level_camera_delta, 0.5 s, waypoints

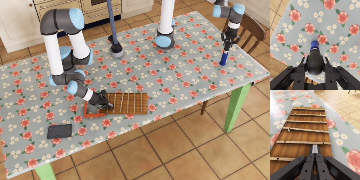R -189 1358 1125, 77 64 0, 1 -1 -100, 0. L 658 1202 1559, -2 100 -5, -89 0 46, 35. Camera 2151, -1 73 68, 100 1 0

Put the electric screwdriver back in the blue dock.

R501504501500500501500 L500505500500500500490
